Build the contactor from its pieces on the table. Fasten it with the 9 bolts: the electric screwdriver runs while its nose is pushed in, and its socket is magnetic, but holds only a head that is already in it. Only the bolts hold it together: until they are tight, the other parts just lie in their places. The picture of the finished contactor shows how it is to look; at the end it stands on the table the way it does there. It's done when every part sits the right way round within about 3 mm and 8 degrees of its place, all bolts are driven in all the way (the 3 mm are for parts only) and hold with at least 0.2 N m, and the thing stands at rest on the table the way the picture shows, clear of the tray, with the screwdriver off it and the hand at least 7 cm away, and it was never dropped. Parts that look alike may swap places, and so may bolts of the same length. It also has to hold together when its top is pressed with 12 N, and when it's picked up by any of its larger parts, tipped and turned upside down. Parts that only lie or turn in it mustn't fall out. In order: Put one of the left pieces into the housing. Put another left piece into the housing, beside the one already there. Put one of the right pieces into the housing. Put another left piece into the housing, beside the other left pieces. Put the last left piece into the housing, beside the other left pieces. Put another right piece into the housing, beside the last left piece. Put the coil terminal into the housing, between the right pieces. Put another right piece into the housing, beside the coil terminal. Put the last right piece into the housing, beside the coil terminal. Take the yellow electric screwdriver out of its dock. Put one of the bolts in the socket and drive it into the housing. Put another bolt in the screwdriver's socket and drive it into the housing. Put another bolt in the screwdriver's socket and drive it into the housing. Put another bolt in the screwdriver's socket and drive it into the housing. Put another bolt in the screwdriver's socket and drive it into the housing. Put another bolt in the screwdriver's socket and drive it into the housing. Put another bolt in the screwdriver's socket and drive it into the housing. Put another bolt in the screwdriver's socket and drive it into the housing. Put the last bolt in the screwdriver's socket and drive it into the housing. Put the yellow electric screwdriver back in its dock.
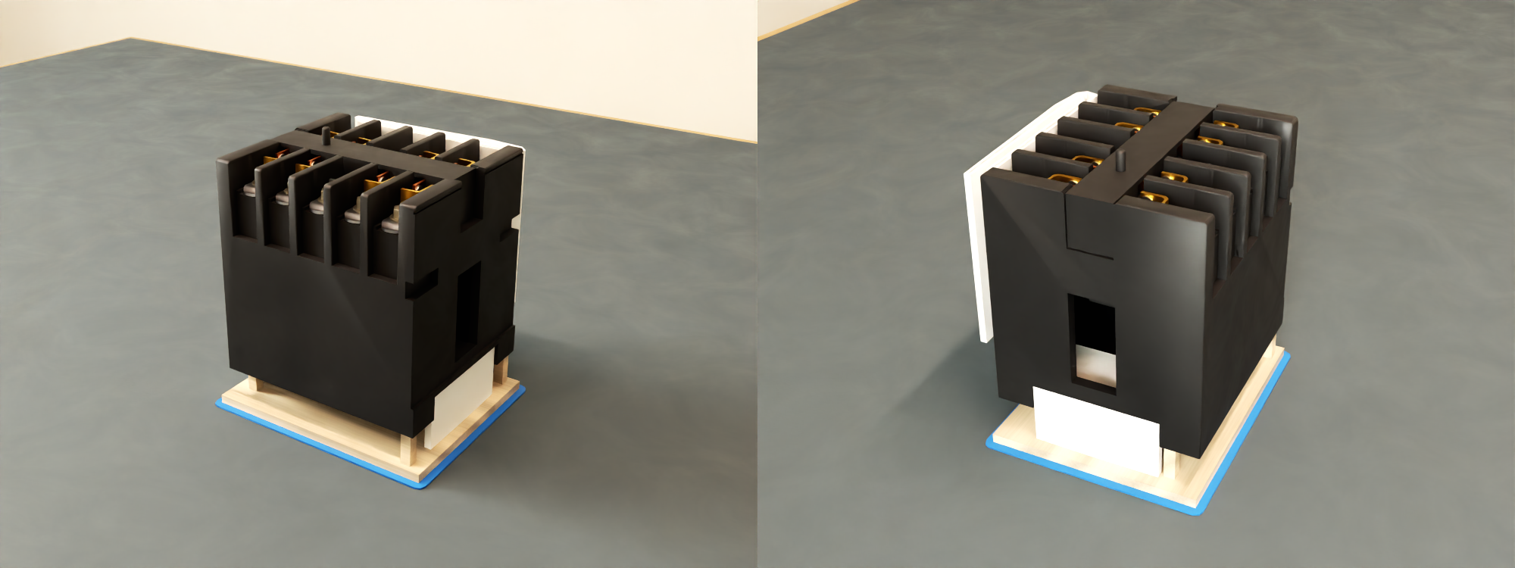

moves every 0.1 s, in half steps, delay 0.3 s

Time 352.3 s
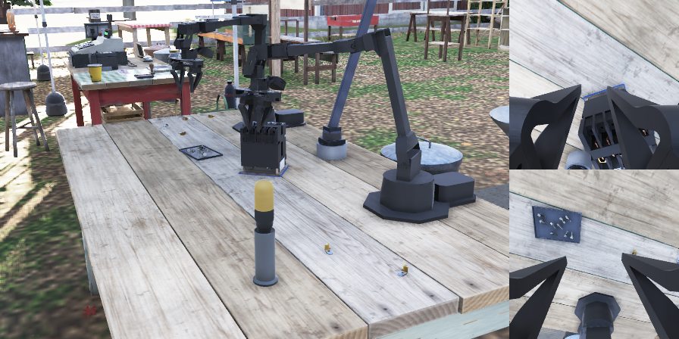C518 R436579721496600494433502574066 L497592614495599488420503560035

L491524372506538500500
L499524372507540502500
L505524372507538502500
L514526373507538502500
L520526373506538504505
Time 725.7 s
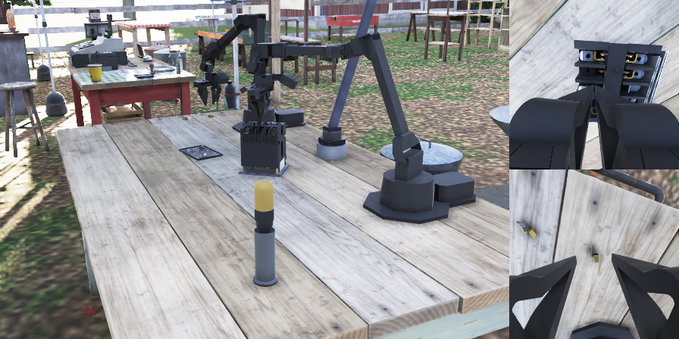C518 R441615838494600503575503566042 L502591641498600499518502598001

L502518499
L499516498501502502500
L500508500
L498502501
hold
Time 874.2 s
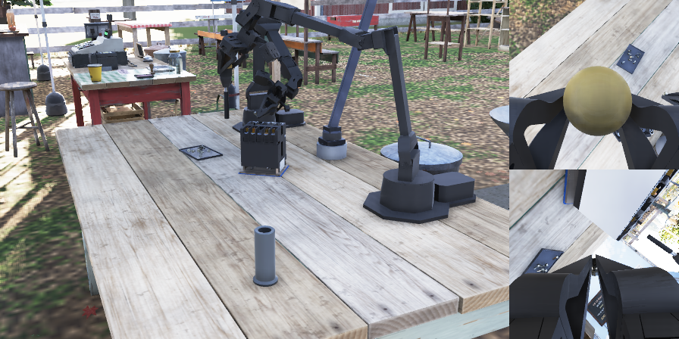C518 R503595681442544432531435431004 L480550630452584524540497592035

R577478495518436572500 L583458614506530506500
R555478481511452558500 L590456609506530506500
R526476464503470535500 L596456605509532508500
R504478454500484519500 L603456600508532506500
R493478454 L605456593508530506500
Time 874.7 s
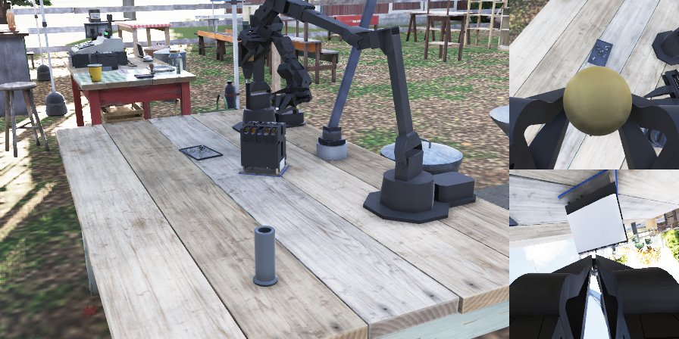C518 R519592681460533414586482453004 L495549653458584533558497581035

R490478463 L596456579508528506500
L577458560506522506500
R501482485 L551460540508514506500
L528462520
hold
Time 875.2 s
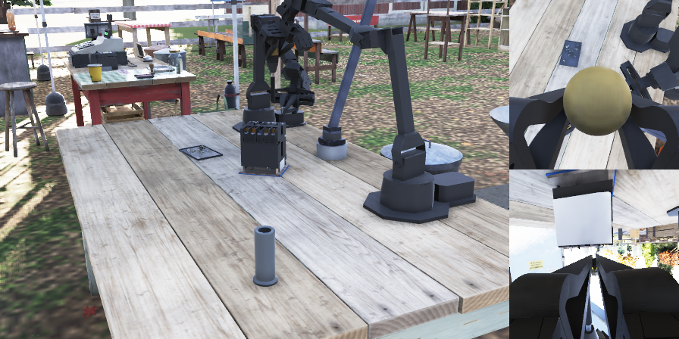C518 R520591675465530411592494461004 L514547672466584541573496568035

L503466503
hold
hold
hold
hold
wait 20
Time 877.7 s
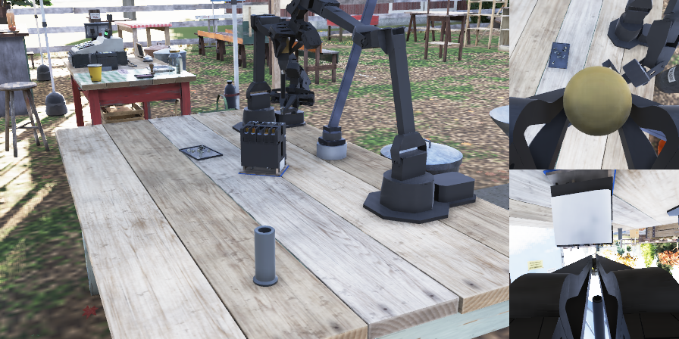C518 R520591675465530411592494462004 L518546675467584543576496565035

hold
hold
hold
hold
hold
R501484491
hold
hold
hold
hold
hold
hold
hold
hold
hold
hold
hold
hold
hold
L503468501506500506500
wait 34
L504468501
hold
hold
R501486491496500499500
hold
hold
hold
hold
hold
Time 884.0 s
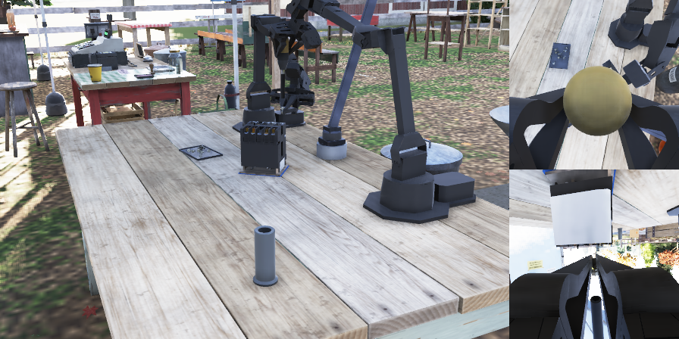C518 R520591674465530411592494462004 L518546675467584543576497565035

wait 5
L504472501
L504486499505502503500
L504498499503502501500
L504508499501504502500
L501508497499504503500
L499506498
L497502499501502502500
L498500501
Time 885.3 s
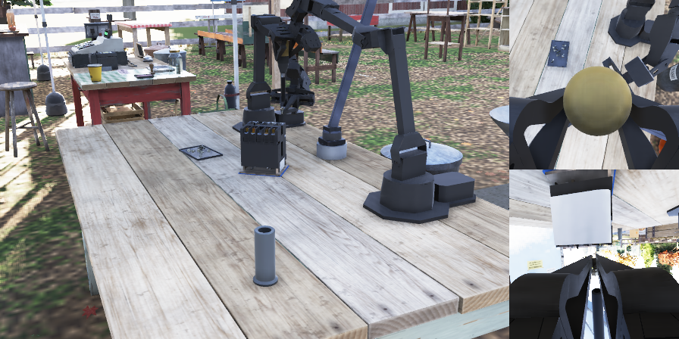C518 R520591674465530411592494462004 L518550676468585541577497564035

R500484494 L498496501501502502500
L496496501
L496492501
hold
hold
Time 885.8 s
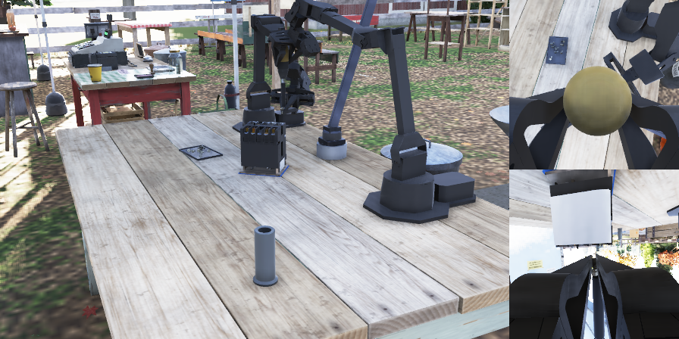C518 R520591674465530411592494462004 L518554676470587540577498563035

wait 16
R500482494497498503500 L498486501503502503500
R500482494499496511500 L498486501503504503500
R501482496500496513500 L500486500
L500488500503504503500
R503478495 L499490498
R503474495494500502500 L501494497501502502500
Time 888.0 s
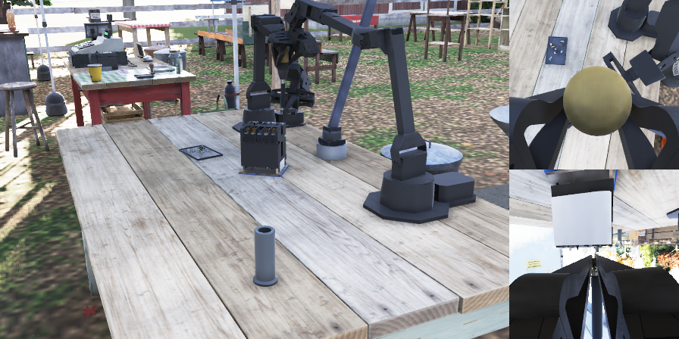C518 R520591674465531411593498463004 L518554676470587540578499562035

R502470493492500501500 L503498497500500500500
R504464492489500499500 L503504497499500498500
R503462491 L503508497
R503462491487500500500 L503508497
R504464492489500499500 L503504497
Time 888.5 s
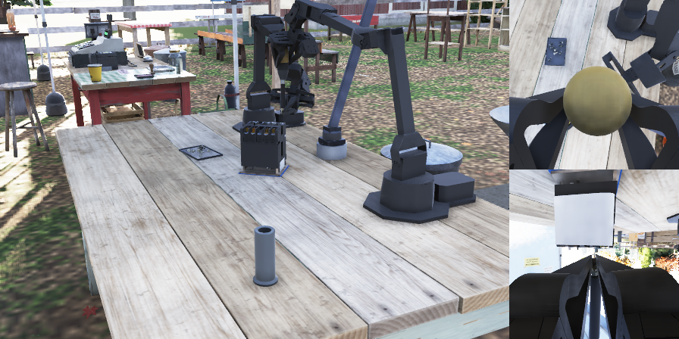C518 R520592675465531412593500463004 L518554676470586540579499561035

R504468492 L504494499500502500500
R502472493492500501500 L504490501501502502500
R502476493 L504486501
R502476493494500500500
hold
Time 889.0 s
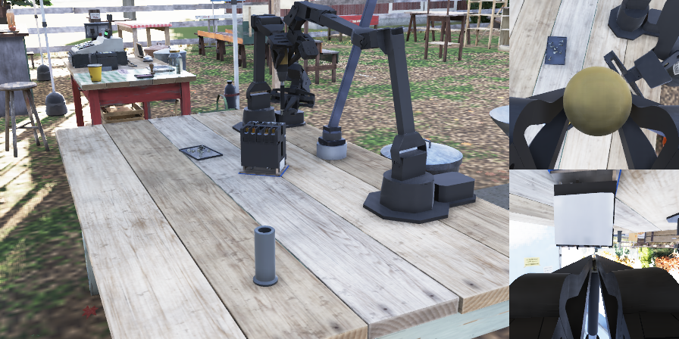C518 R520592675465531412593500463004 L518555676470587540579499562035

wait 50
R501476496494500500515
R501476496494500500511
hold
hold
hold
hold
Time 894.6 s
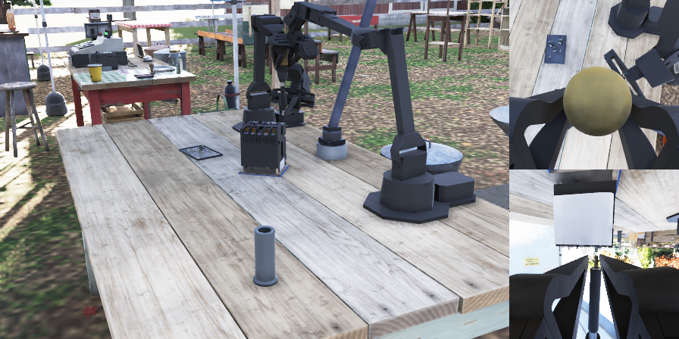C518 R520591675465530411593501463015 L518556676471587539579499562035

hold
R502478499
R504480507 L503480503
R508480518494502496500 L501474504508500504500
R511478532495504491500 L499464504508500506500
R499474536490514478500 L496454499511498507500
R480470528485528461500 L487448492511496507500
R451476512478546442500 L473440471513490506500
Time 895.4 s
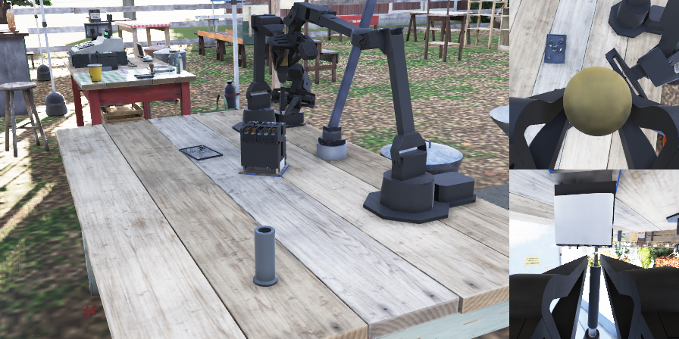C518 R521591676464531412593500462015 L518556676471587539579499561035

R429488501475562426503 L456432443513482508500
R412492490469574415500 L438434415514474510500
R407492487464580411495 L425434397516468511500
R410494488458582413500 L421444385515466514500
R413496491457584417500 L418454382515464512500
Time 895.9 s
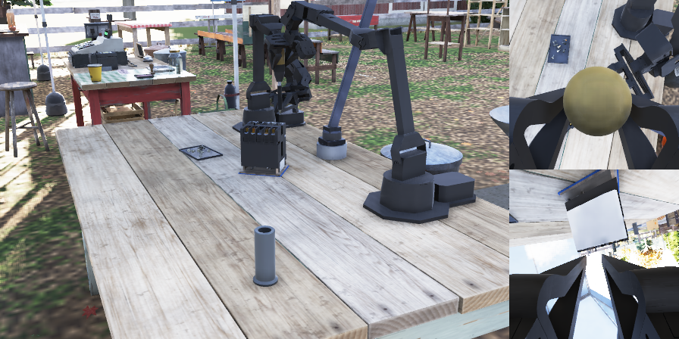C518 R513591680452538421571464440018 L513554671468587538575498566035

R416500495454584420500 L424462382512466511500
R419502498453586423500 L433468388512466511500
R424504500449588424500 L447474404510472509500
R429506501449590429500 L463476428508478510500
R433510501449592431503 L478474455
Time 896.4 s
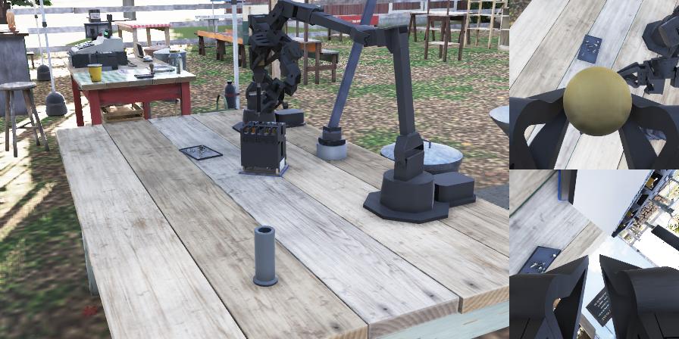C518 R495594680437551441499424435013 L497553650458584533558497581035

R435514503449594435500 L494466475507494508500
R439520501449596437496
R442524503450598441495
R444528502450600445500
R446528501451604449504
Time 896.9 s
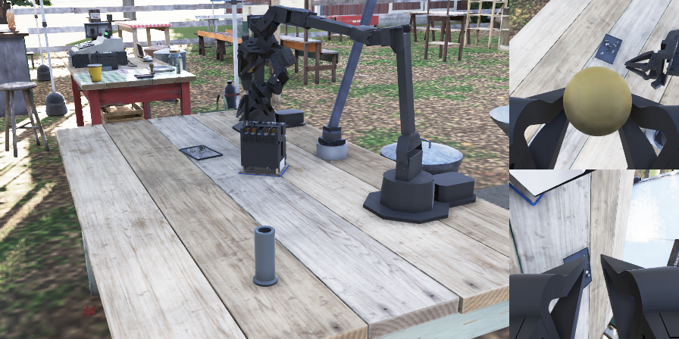C518 R482598681434566463434426485016 L491556641455584529550497586035

R449528500452606451500
R454526501452606453500
R458524500454606457500
R460520499454608458500
R461518496456610462500
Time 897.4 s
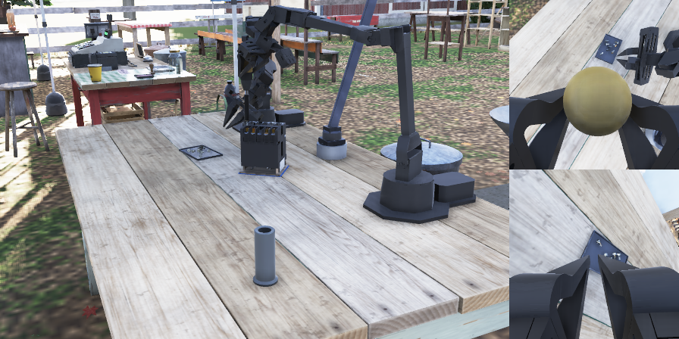C518 R472606683443580485428460557010 L491556641455584529550497586035

R458516495456612464500
R457516491459612465500
R456516489461612467500
R456514488464614468500
R457510485464616468500
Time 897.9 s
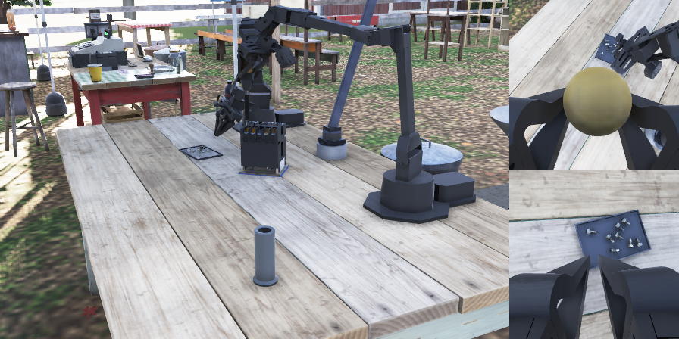C518 R465613685459591498485495599010 L491556641455584529550497586035

R456508483466616469500
R456506481468616468500
R455508479473614469500
R457512479477610470500
R462512481483594474500
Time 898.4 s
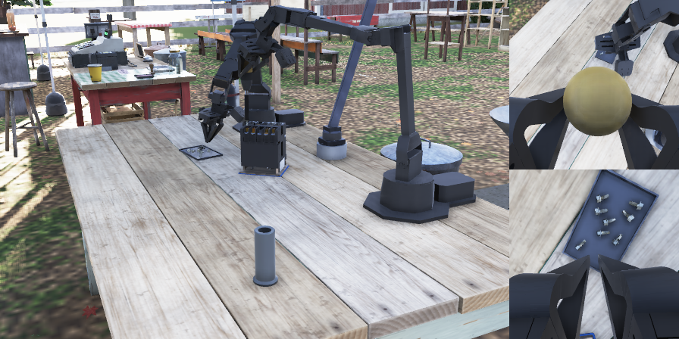C518 R457618684481598502561510578010 L491556641455584529550497586035

R469510483487574481500
R478504484492548488500
hold
hold
R492486488494504500500
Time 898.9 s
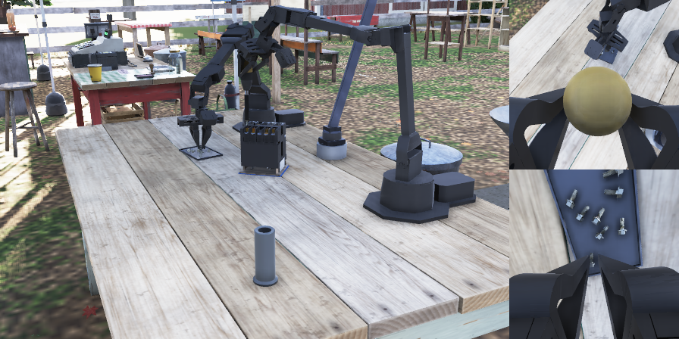C518 R451623682498600500596502528010 L491556641455584529550497586035

R492484490
hold
hold
hold
hold
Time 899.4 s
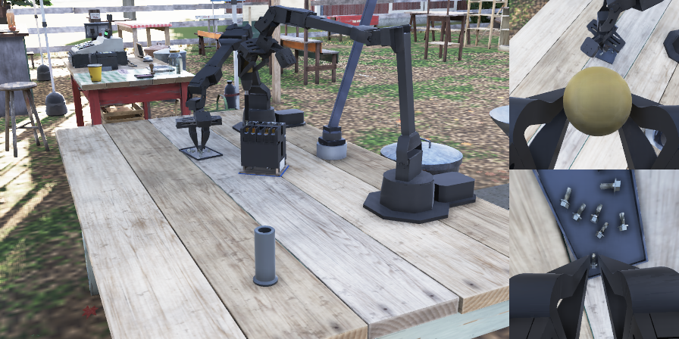C518 R451623682500600499597500524010 L491556641455584529550497586035

hold
hold
hold
L504456494
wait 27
L504458494
L504468494
L505482496505500509500
L503490497504500507500
L502492499504502505500
L499492503504502505500
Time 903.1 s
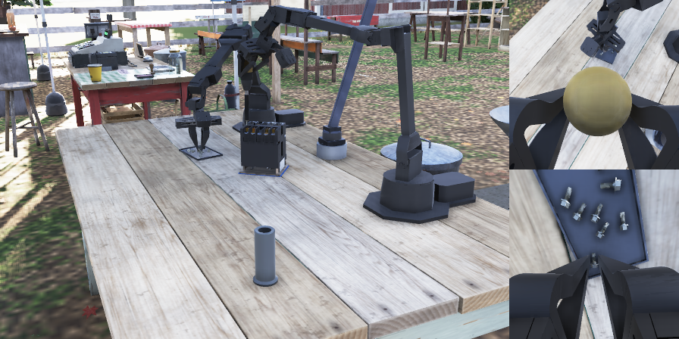C518 R451623682500600499597500524010 L491557641455584529550497586035

L495498504503502503500
L493502504501500502500
L492504503
L492500503501500502500
L494494502
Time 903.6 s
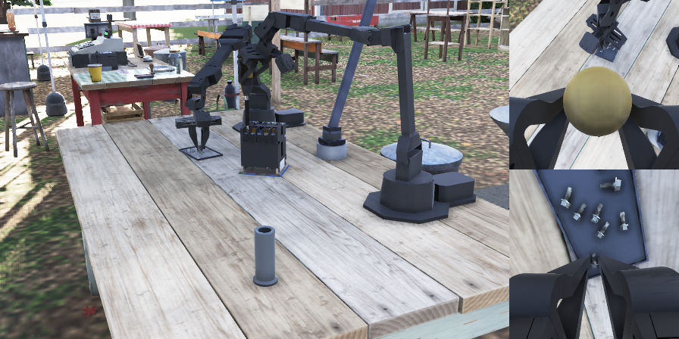C518 R451623682500600499597500524010 L491561642456585529551497586035

hold
L496484501503500503500
L498484501
hold
hold
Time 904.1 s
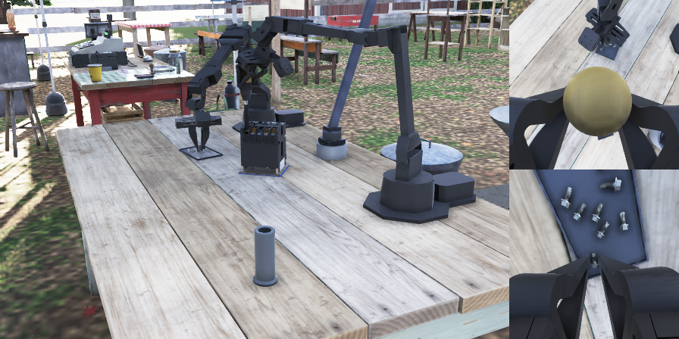C518 R451623682500600499597500524010 L490564642457586528551497586035

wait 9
L498488501503500501500
L500494500
L500498500500500500500
L500502500499500498500
L502508499
L502510499499500496500
hold
L502510499
hold
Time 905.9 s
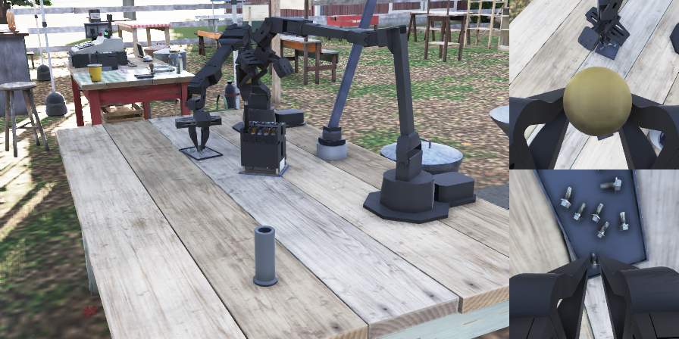C518 R451623682500600499597500524010 L490564642458586528551497586035

hold
L504510499
hold
hold
L502510499
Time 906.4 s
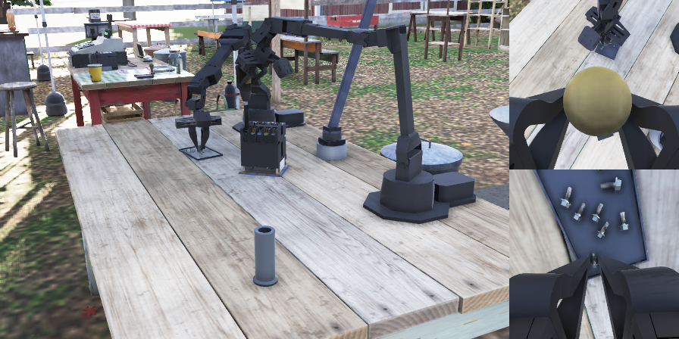C518 R451623682500600499597500524010 L490564642458586528551497586035

hold
L502510499497500497500
hold
L502510499
hold
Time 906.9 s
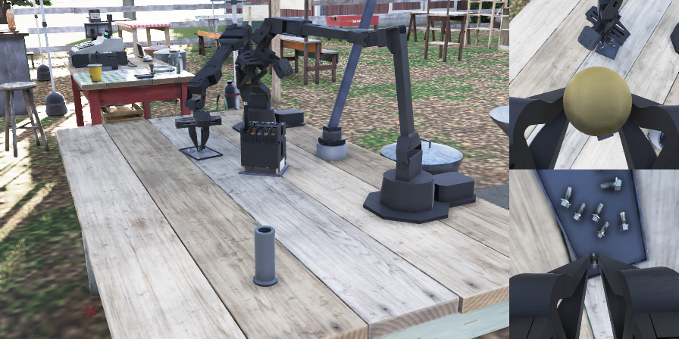C518 R451623682500600499597500524010 L490565642458586528551497586035

L503508501
L503508501
hold
L503508501
L502510499
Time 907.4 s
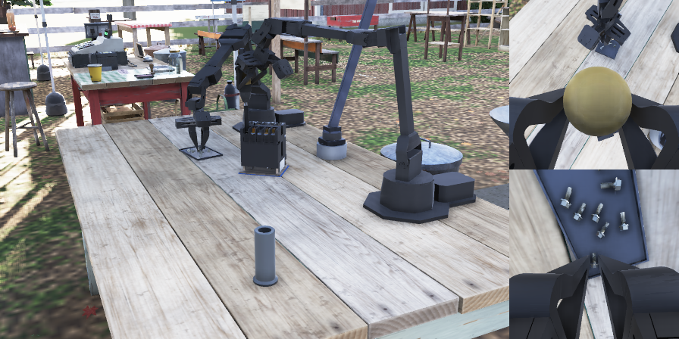C518 R451623682500600499597500524010 L490565642458586528551497586035

hold
hold
L502510499
hold
hold
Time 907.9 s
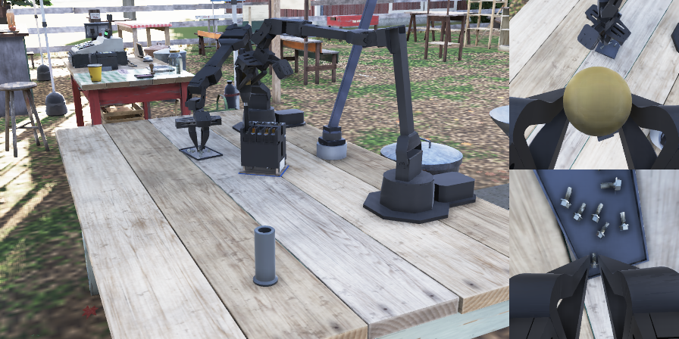C518 R451623682500600499597500524010 L490565643458586528551497586035

L502510499
hold
L502510499499500496500
hold
hold
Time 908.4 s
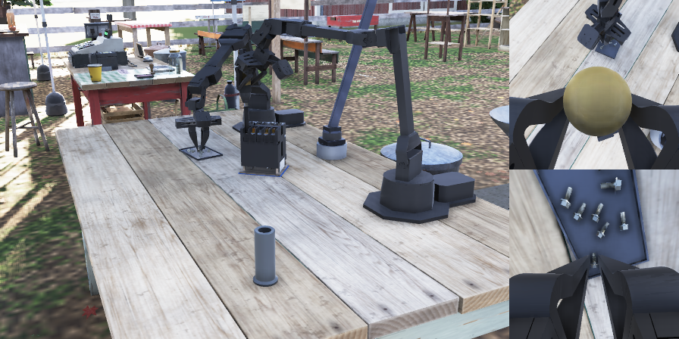C518 R451623682500600499597500524010 L490566643458587528551497586035

hold
hold
hold
hold
hold
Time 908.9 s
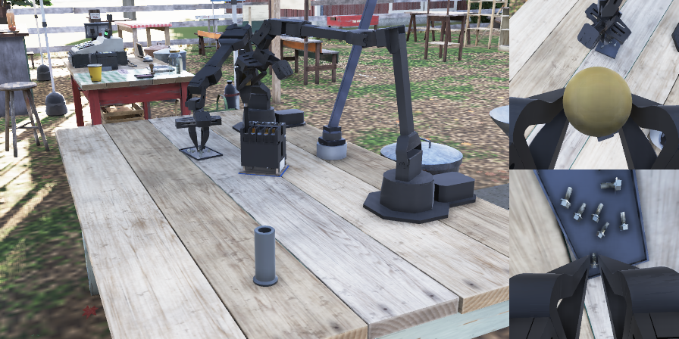C518 R451623682500600499597500524010 L490566643458587528551497586035

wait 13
L502504499
L500498500499500498500
L499490503500500500500
L497480503503500503500
L495472504504500505500
L495464504504500507500
L495454504
L494440502
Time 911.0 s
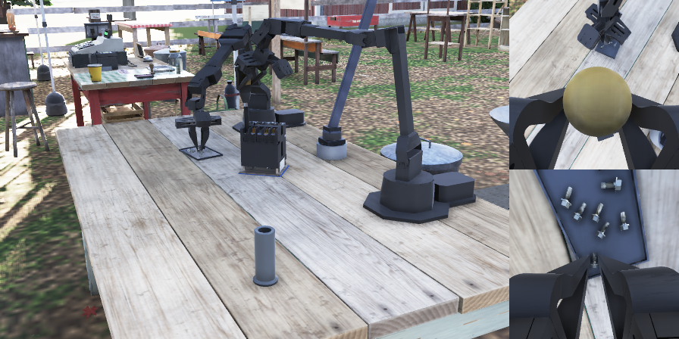C518 R451623682500600499597500524010 L490565643459587528551497586035

L496426501507498508500
L497416499
L497424499
hold
L496452501
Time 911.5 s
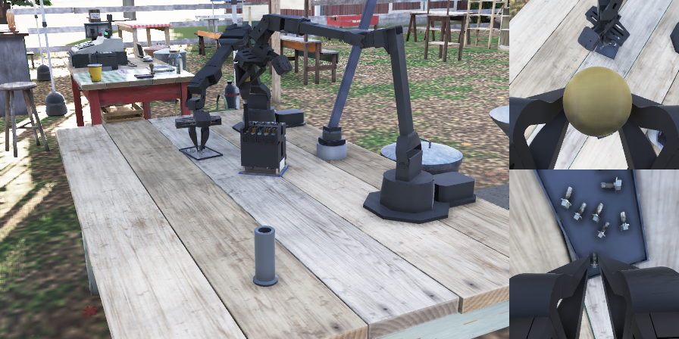C518 R451623682500600499597500524010 L489561643459587527550497586035

L496462501
hold
hold
hold
hold
hold
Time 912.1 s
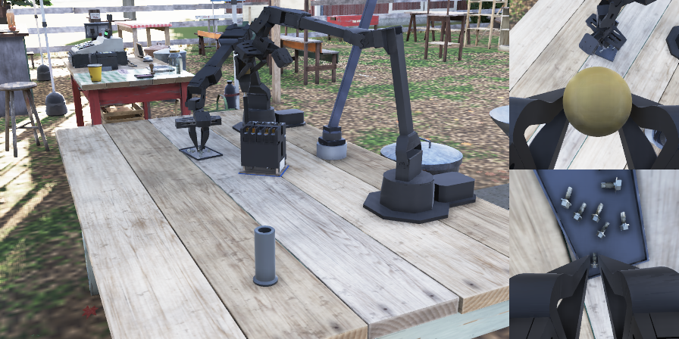C518 R451623682500600499597500524010 L489558643458587528550497586035

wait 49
R496492495496502501500
R499504498498504501500
R500514500
R501522502
R501520502
R500514500498502501500
R499508498
hold
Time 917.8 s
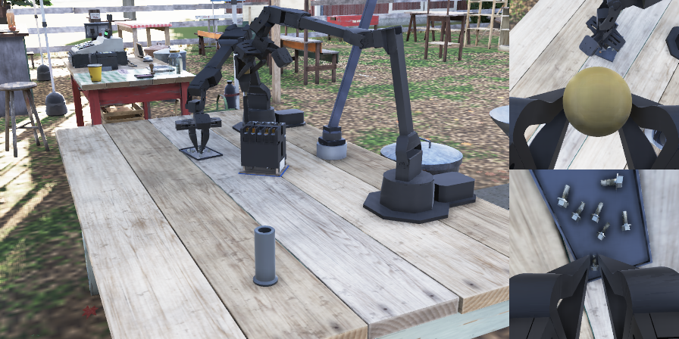C518 R451626682500600499597500523010 L489558643458587528550497586035

hold
R499498496498502501490
hold
hold
hold
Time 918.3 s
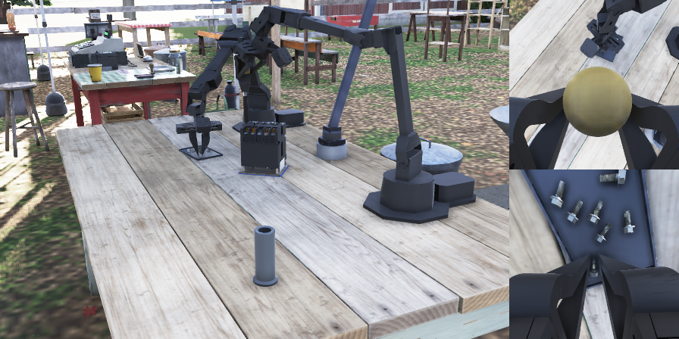C518 R451628682500600499597500522010 L489558643458587528550497586035

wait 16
R496488495
R494466489493500504500
R495444485491496505500 L496466501
R501426485491484510500
R510414486492466515500
R523418492499438522500
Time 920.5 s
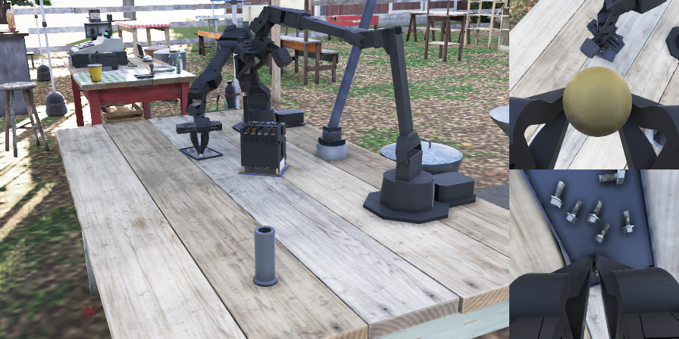C518 R451628683500600499598500522004 L489558643458587528550497586035

R535430499505416528500
R542444507513398532500
R543454509517390532500
R541456509520386533500
R539456508522384535500
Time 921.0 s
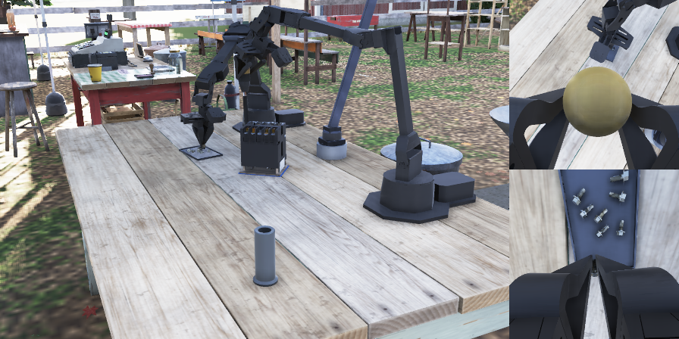C518 R455619683489599501580509559004 L489558643459587528550497586035

R535456505525384536500
R536454501527386535500
R537454498529386537500
R537450496529388537500
R536450494532388538500
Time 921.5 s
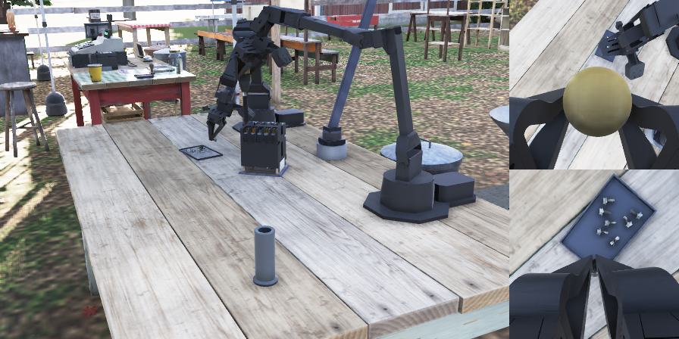C518 R463615685467594502511502599004 L489557643459587528550497586035

R537446492534390539500
R537446490536390543500
R540444488536392545500
R544442487539392546500
R546440487539394548500
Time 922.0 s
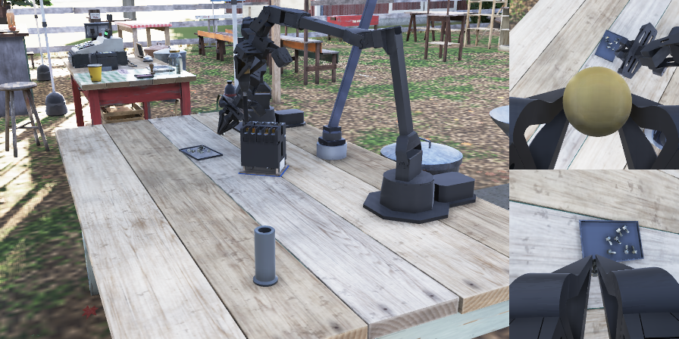C518 R470609685447584492442471576004 L489557643459587528550497586035

R550438485541396552500
R552440487539398554500 L501460504507500508500
R558442485540400556500 L512442511508502512500
R562446483541402560500 L525428525511506513500
R564452485542406562500 L543424551511514513500
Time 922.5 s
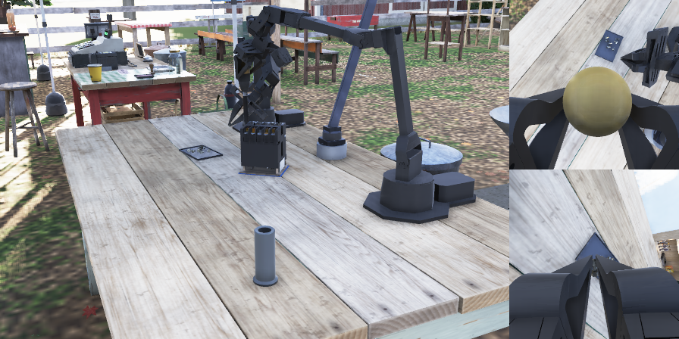C518 R479602683434570472425434508004 L489557643458587528550497586035

R569458485541408566500 L561424574511520513500
R572464488540410569500 L575426591508526512500
R577466491541410573500 L584428600508528510500
R583466495540412575500 L587430602510528509500
R587466496537414578500 L588438599509528508500
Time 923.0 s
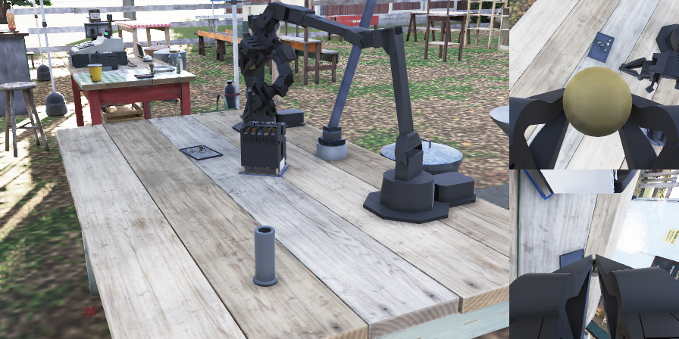C518 R491597681433555449474419447004 L496554652460586532557497582035

R590466499533414580500 L587444589509526508500
R593466500530416583500 L581446576509524508500
R597466505528418583500 L566448558509518508500
R594470504524424583500 L547452539509512508500
R582478500519434574500
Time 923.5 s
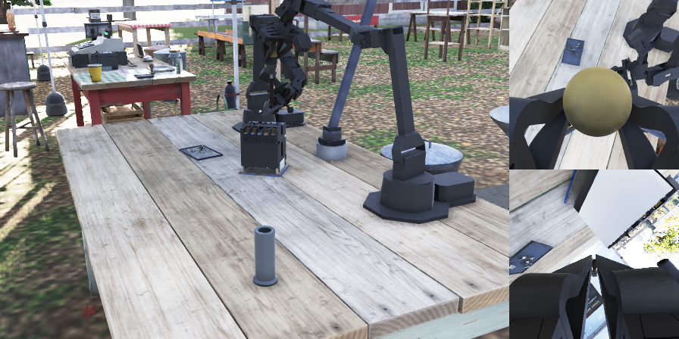C518 R508594681445540427551446433004 L512548670465585540572497570035

R561482488513448559500 L511462507
R530480469506466536500
R507478458500482519500
R492480456 L503466501
R489478461
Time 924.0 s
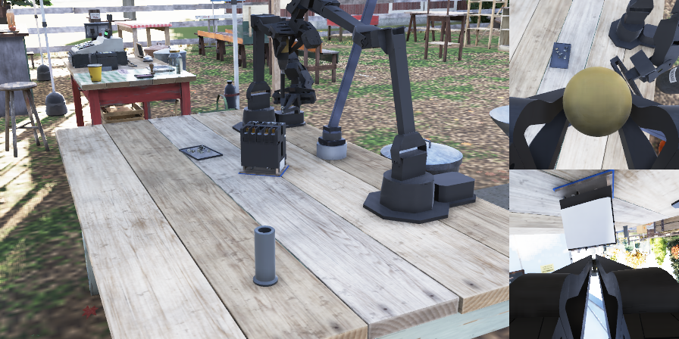C518 R522592680463530412591490459004 L518546675467584543576497565035

R495480472
hold
hold
hold
hold
